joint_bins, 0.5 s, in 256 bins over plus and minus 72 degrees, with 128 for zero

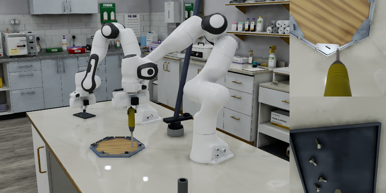R joints -61 20 11 148 -12 15 -143, 353 -674 41, -1 3 -100, -97 -24 0, 2. L joints -8 -32 48 157 33 49 -73, 353 135 231, 0 -2 -100, -100 -6 0, 34. Camera 1062 1658 707, -45 -86 -23, -89 46 -2

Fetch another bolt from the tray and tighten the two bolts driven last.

133 118 141 132 167 156 174 0 128 128 128 128 128 128 128 86
